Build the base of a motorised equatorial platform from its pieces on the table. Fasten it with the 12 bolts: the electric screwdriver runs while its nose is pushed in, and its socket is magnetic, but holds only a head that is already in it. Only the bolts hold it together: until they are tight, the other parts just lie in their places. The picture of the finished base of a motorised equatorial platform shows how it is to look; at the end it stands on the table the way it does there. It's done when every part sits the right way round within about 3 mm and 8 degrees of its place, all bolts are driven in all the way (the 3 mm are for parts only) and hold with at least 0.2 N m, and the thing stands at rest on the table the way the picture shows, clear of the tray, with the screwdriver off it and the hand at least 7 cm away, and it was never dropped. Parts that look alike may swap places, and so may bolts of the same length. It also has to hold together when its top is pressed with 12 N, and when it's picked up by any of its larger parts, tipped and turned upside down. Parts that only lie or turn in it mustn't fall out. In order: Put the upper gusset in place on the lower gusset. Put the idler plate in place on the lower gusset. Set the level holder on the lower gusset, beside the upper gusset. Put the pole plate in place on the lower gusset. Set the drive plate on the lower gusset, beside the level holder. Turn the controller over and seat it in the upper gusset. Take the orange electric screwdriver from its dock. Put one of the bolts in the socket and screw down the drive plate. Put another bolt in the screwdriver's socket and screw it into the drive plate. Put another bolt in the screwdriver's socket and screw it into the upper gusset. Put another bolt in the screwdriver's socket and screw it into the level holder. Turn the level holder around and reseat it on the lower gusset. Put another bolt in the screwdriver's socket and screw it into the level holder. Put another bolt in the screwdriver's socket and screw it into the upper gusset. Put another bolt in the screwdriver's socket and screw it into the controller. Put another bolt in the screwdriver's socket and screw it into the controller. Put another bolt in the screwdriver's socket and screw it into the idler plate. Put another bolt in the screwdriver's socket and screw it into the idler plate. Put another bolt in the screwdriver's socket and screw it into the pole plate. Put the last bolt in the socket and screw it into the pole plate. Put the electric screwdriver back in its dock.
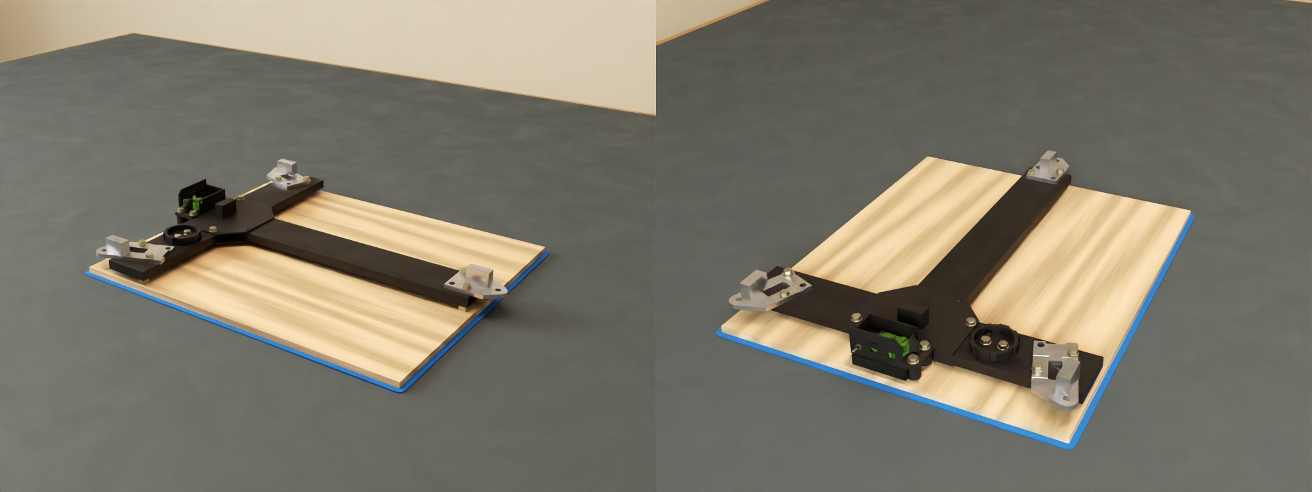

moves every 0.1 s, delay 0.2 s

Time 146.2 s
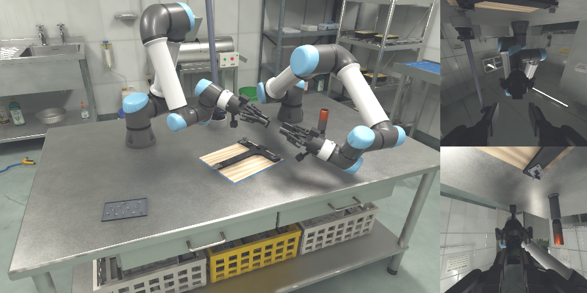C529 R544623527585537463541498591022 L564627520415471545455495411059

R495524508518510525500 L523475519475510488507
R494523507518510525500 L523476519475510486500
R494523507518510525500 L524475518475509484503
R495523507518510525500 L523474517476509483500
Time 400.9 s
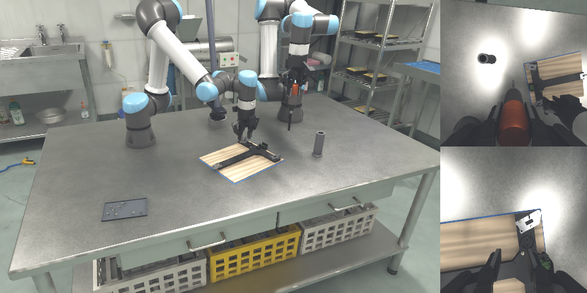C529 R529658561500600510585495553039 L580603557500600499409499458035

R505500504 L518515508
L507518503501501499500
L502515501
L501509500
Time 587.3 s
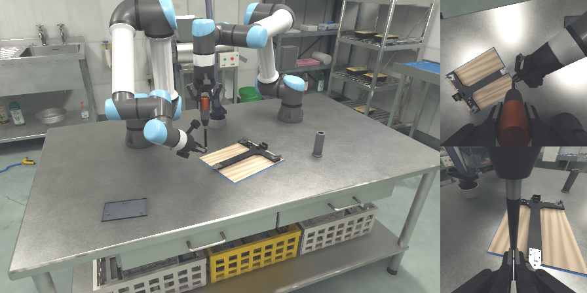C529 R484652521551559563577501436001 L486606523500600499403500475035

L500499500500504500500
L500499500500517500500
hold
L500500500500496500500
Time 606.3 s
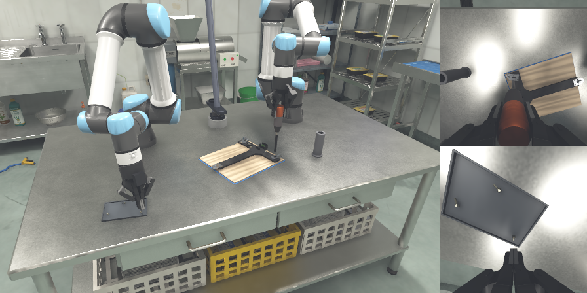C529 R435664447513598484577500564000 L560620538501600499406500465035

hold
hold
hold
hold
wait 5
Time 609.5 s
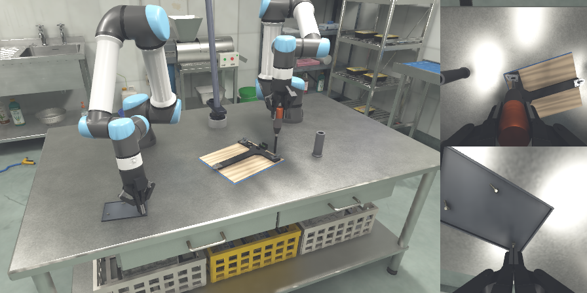C529 R435669447513598484577500564000 L560622538501600499406500465035

R494500506 L500502500
R494500507 L500501500
R495500508
R495500507
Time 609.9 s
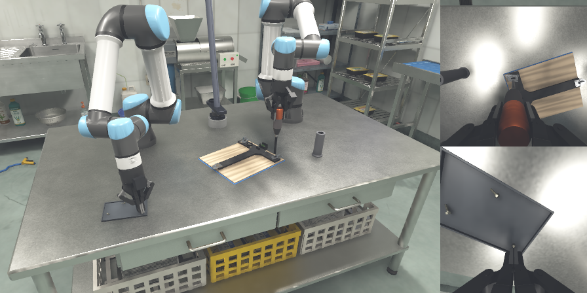C529 R434669448513598484577500564000 L560623538500600499406500465035

R494500506
R494500506
R496500505
hold
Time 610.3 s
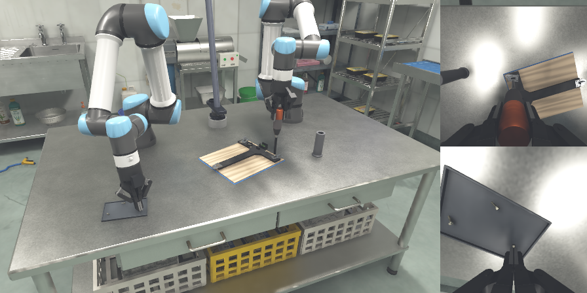C529 R431669451513598484577500564000 L560623538500600499406500465035

R500498500
R501494499501500501500
R501492498503500503508
R501494498506500505500
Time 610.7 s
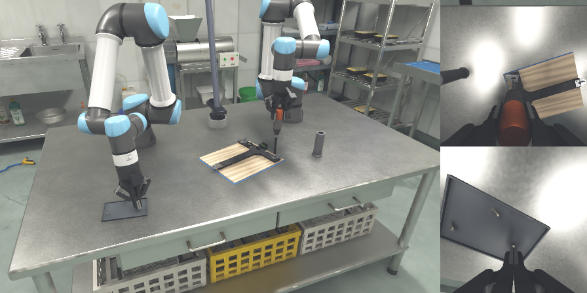C529 R430669453513598484577500564000 L560623538501600499406500465035

R501495499508500506500
R502496499508500507500
R502496498507500506505
R501498499505500504500
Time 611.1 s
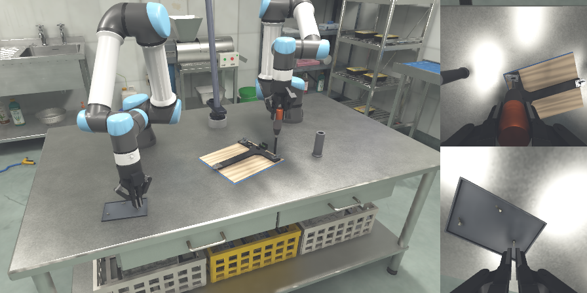C529 R430666452507599492577500564006 L560623538501600499406500465035

R500498500503500503500
R500499500
hold
hold
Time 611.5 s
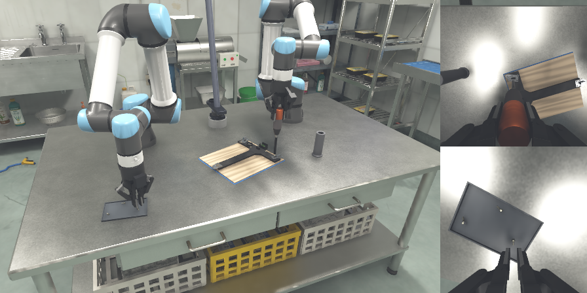C529 R431665452500600500577500564011 L560623538501600499406500465035

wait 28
R500501500 L500500500
R500505500 L500502500
R500508500 L500504500
R500510500 L500504500
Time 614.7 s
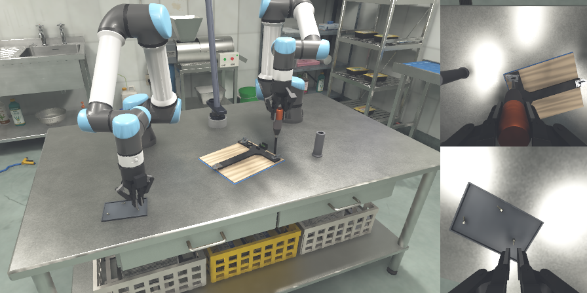C529 R431665451499600500577500564011 L560623538501600499406500465035

R500510500 L500504500
R500509500
R500507500 L500503500
hold
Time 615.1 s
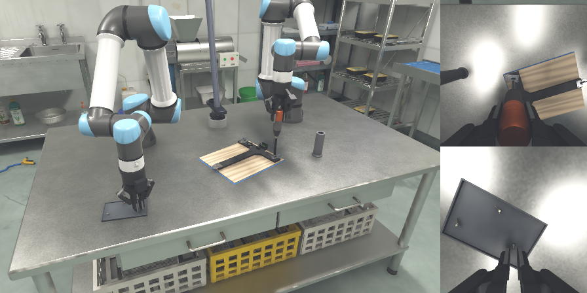C529 R431669451499600500577500564011 L560625538501600499406500465035

R500502500500500500503
R500501500500500500503
R501500500500500500492 L500503500
hold
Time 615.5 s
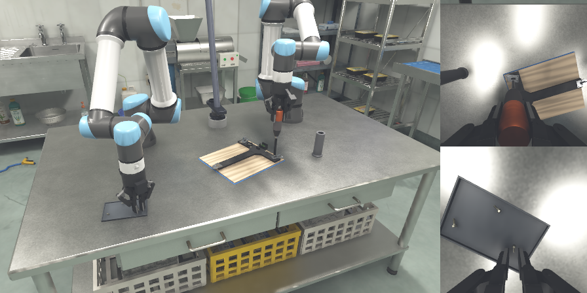C529 R431671451499600500577500564014 L560625538501600499406500465035

R500501500
L500503500
hold
hold
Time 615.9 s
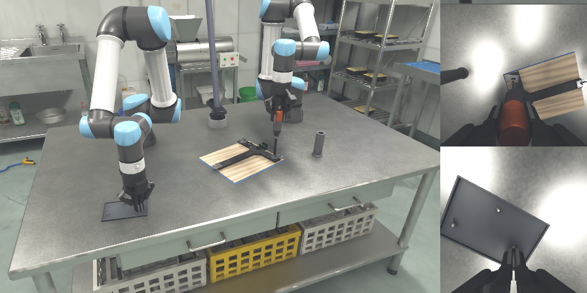C529 R431671451499600500577501564003 L560625538501600499406500465035

hold
L500503500
hold
hold
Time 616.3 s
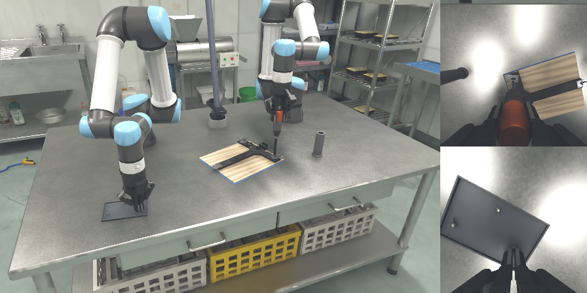C529 R431671451499600500577501564003 L560625538501600499406500465035

hold
hold
hold
hold
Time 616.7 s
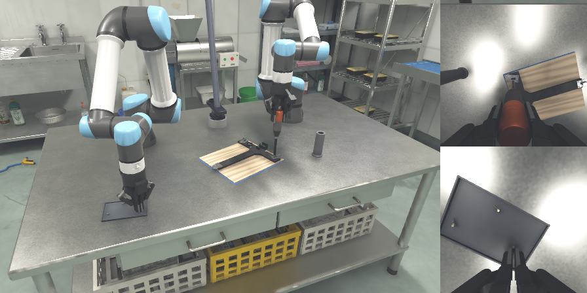C529 R431671451499600500577501564003 L560625538501600499406500465035

hold
hold
hold
hold
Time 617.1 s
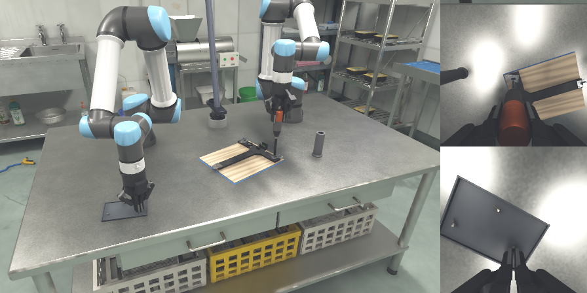C529 R431671451499600500577501564003 L560625538501600499406500465035

hold
hold
hold
hold
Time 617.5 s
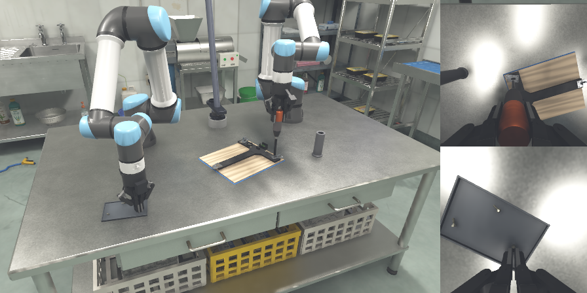C529 R431671451499600500577501564003 L560625538501600499406500465035

hold
hold
hold
hold
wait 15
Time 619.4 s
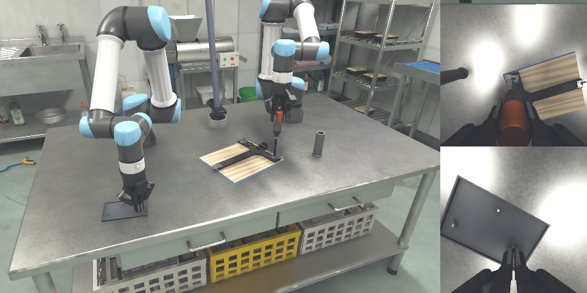C529 R431671451499600500577501564003 L560625538501600499406500465035

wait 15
L500503500
hold
hold
hold
L500503501
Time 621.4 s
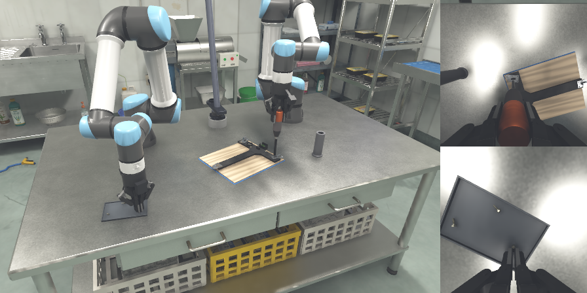C529 R431671451499600500577501564003 L560625538501600499406500465035

hold
L500503500
hold
hold
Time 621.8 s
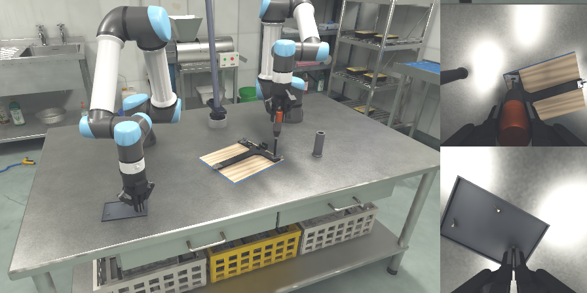C529 R431671451499600500577501564003 L560625538501600499406500465035

hold
hold
L500503500
hold
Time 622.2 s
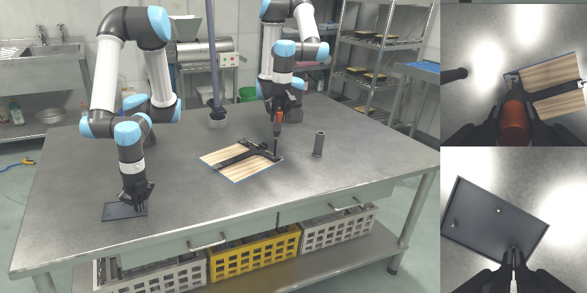C529 R431671451499600500577501564003 L560625538501600499406500465035

hold
L500503500
hold
hold
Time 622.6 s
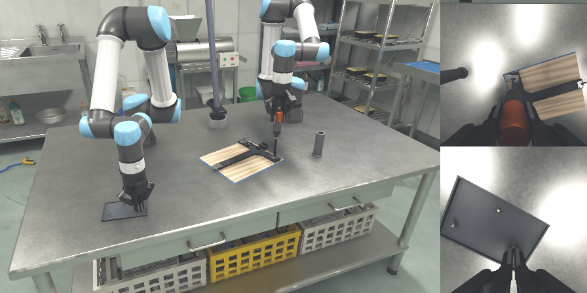C529 R431671451499600500577501564003 L560625538501600499407500464035

hold
hold
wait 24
R500500500500500500497
L500497500
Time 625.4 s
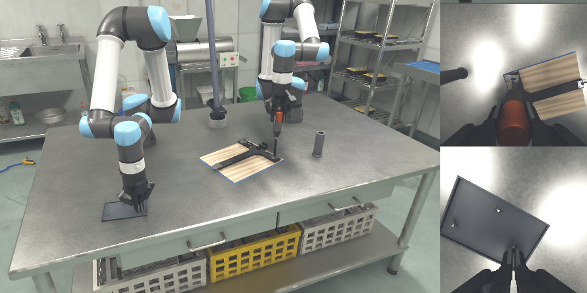C529 R431671451499600500577501564003 L560626538501600499406500465035

L500491500
L500484500
L500476500
L500479500
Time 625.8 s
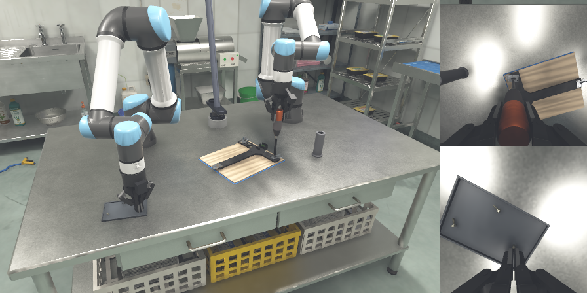C529 R431671451499600500577500564002 L560623538501600499406500465035

L500486500
L500492500
hold
hold
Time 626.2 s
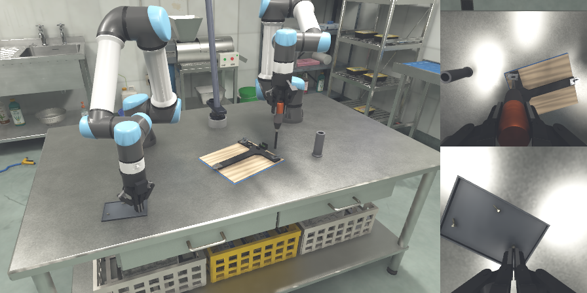C529 R431671451499600500577501564002 L560616538500600499406500465035

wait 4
R500498500
R501491500
R504484504502501499500
R510481513507505498500
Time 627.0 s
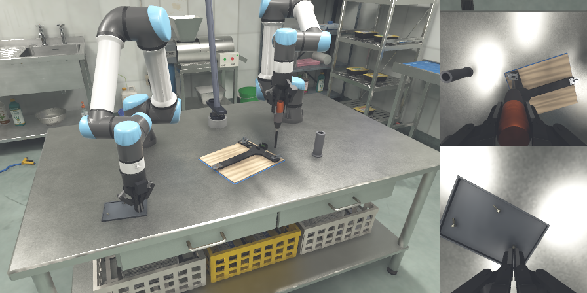C529 R431671451499600500577500564002 L560615538501600499406500465035

R516483522513509496500 L500497500
R522489531518513494500 L499491500
R526494537521515494500 L495485499500501500500
R527496540523516493500 L486481496500503500500
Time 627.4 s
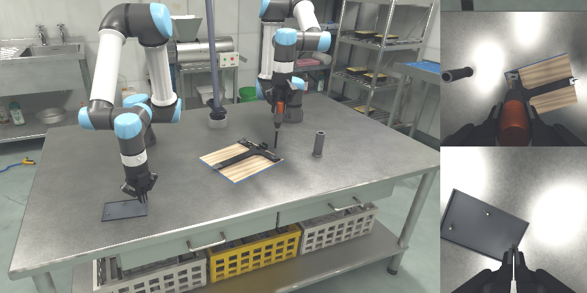C529 R435663457503599510581492558002 L560615538501600499406500465035

R528496541524517493500 L476482495500506500500
R529495539524517493500 L465488494500509500500
R529494537524516494500 L458494493500510500500
R529495537525516496500 L456496492500510500500
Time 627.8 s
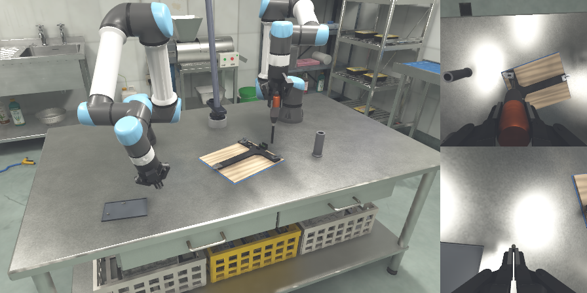C529 R447661474518591538590470530002 L554608537501600499405500470035

R528495538526516498500 L456496491500511501500
R527495538526516500500 L456496491500511501500
R527494536527516502500 L455495491500511501500
R527495534527516503500 L455495490499511501500
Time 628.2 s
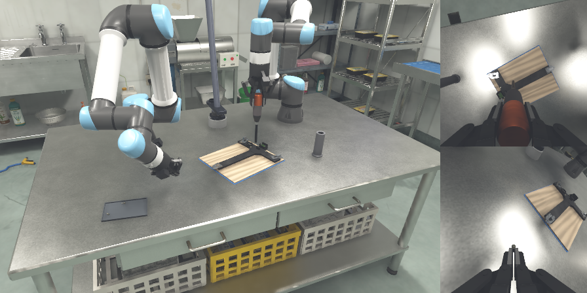C529 R460658491534572561592460495002 L535606533501600499401501485035

R526497534527515504500 L454495490499511501500
R526496535526515504500 L455495490500511501500
R524495533524514504500 L457494491500511501500
R521495529522512503500 L456494491500511501500
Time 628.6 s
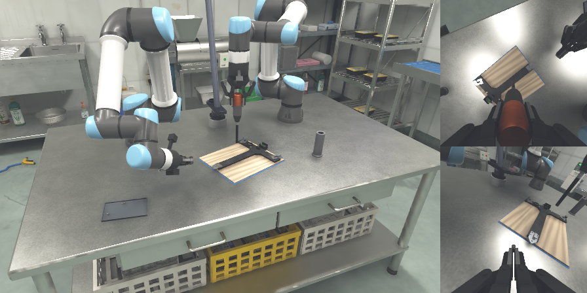C529 R472656507547547575588475460002 L515604529501600498400501502035

R517495522518510502500 L459495492500510500500
R512497516513508502500 L464496493500509500500
R508499510508505501500 L471497495499507501500
L481502496500504501500
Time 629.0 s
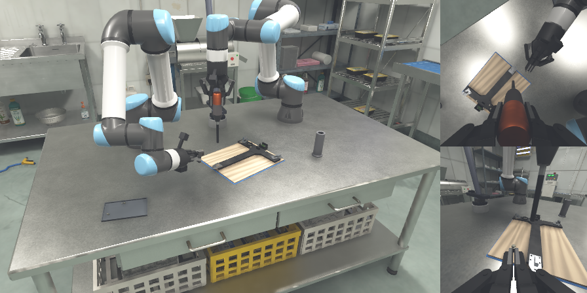C529 R481654518558528577581493442002 L498602525500600499401500517035

L490504498500503501500
hold
L499499500
hold
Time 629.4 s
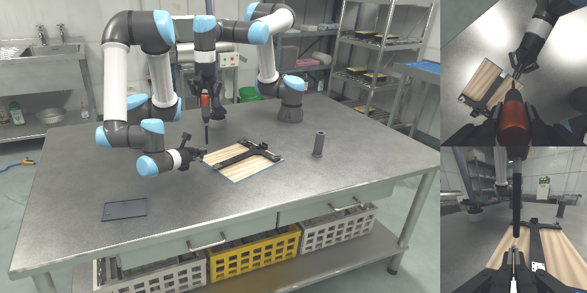C529 R483653522562521576577501437002 L486603523500600499404500527035

hold
hold
hold
hold
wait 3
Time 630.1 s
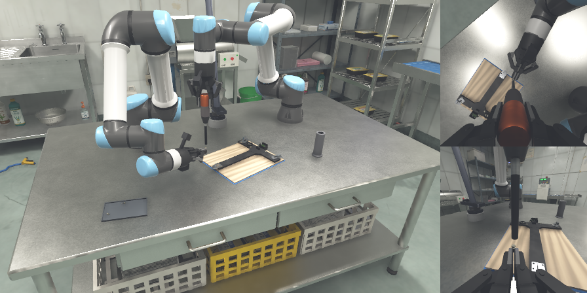C529 R483653522562521576577500437002 L486603523499600498404500527035

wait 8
L499500500
L498502499
L498504499
L499505500
L500505500
L500504500
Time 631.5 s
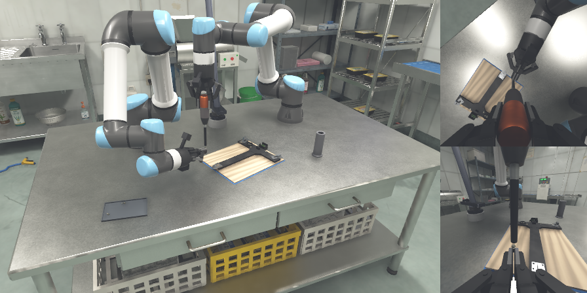C529 R483653522562521576577500437002 L485605523499600498404500527035

hold
hold
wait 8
L500500500500486500500
L500500500500467500500
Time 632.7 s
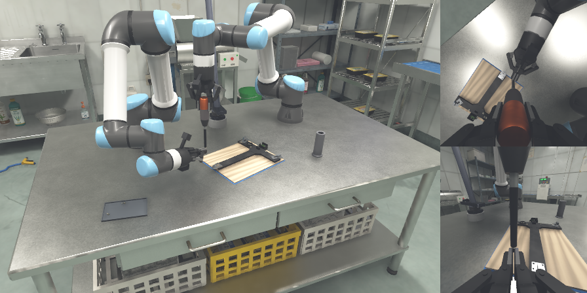C529 R483653522562521576577500437002 L485606523499600498404500527035

L500500500500457500500
L500499500500456500500
L500499500500466500500
L500500500500484500500
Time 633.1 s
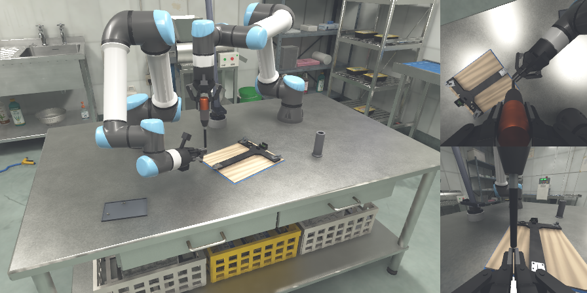C529 R483653522562521576577500437002 L485607523500600498401500485035

L500500500499502500500
L500500500499516500500
L500499500500513500500
L500498499500497500500
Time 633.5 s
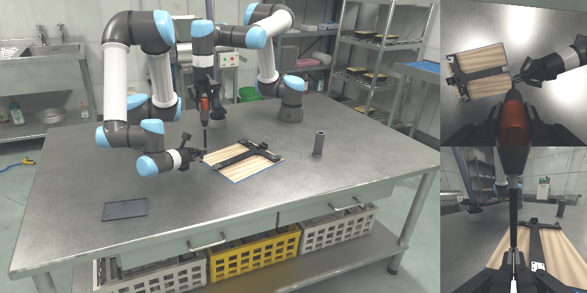C529 R483653522562521576577500437002 L485607523501600498410500457035

L500499500500491500500
L500499500500498500500
L500499500500503500500
hold
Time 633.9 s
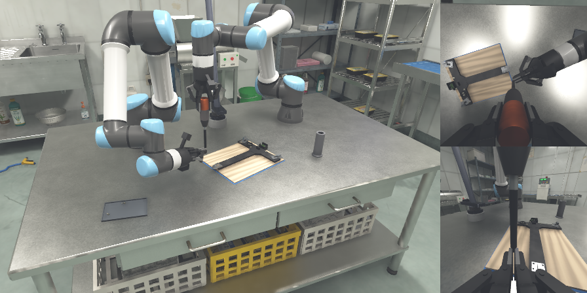C529 R483653522562521576577500437002 L485607523501600498407500462035

hold
hold
hold
hold
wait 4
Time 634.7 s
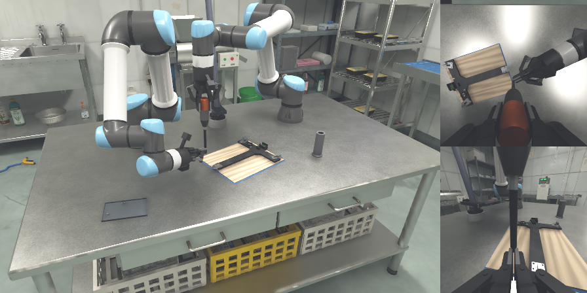C529 R483653522562521576577500437002 L485607523501600498406500465035

hold
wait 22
R500500500501500500509
hold
L500500500
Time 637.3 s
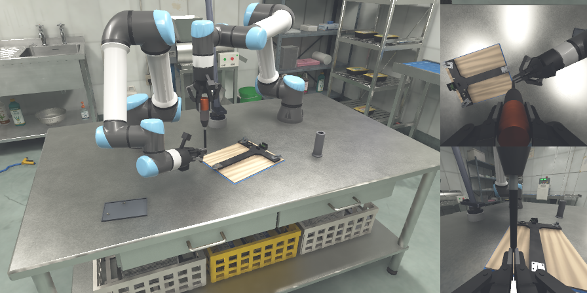C529 R483653522562521576577500437002 L485607523501600498406500465035

hold
hold
hold
R499500498 L500496501
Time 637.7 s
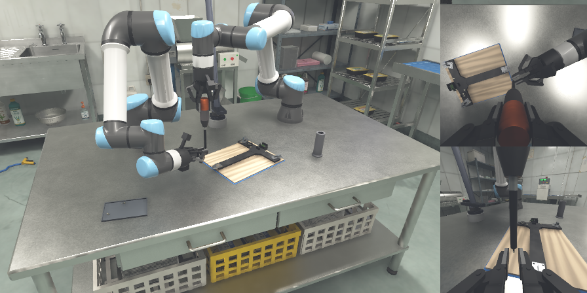C529 R483653522562520576577501437015 L485607523501600498406500465035

R495498494 L502491501
R489496487500500502500 L509489502
R481496480500500507500 L522492503
R475497474500500513494 L533496505
R471499470500500521500 L541498506
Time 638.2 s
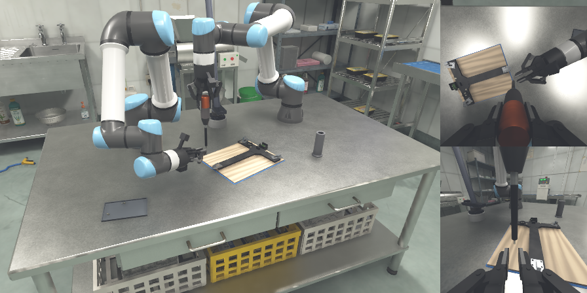C529 R482653520562521576577501437015 L486605523501600498406500465035

R468501468500499526493 L545498505
R466501468500499528500 L546500504
R465500469499500529500 L545501504
R465500468498501529500 L546499505
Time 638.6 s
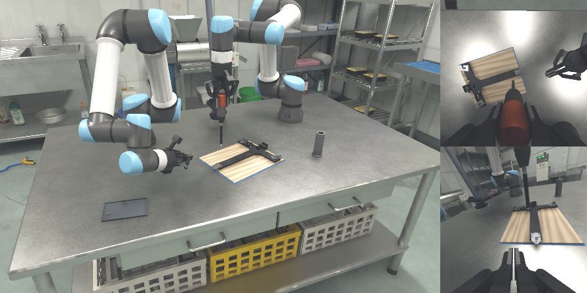C529 R468652506553538576573524436004 L504604526500600498406499465035

R466501467498503529495 L546497507
R466503469497505529500 L545498507
R466503470494507529500 L545499505
R467503469493509529500 L546500504
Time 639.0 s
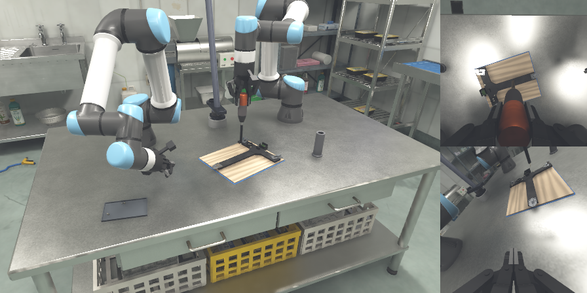C529 R453652492535558574555551434000 L525604528500600498406499465035

R468504469492510528500 L545500503
R470508472491511526500 L543499503
R471510474489513525500 L537501504
R472511472488515524500 L526508504
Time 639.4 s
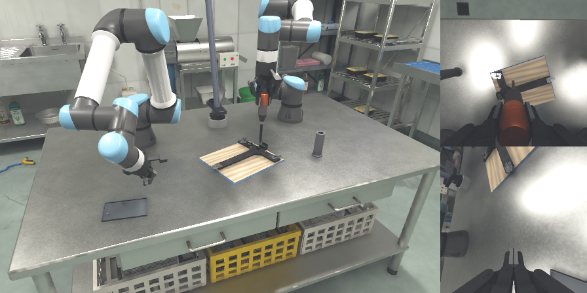C529 R438654478516575564520561423000 L545604530500600498406499465035

R471509471487516523500 L515515503
R470508472486516523500 L507519501
R471508473486516522500 L501520500
R470509473485517522500 L500520500
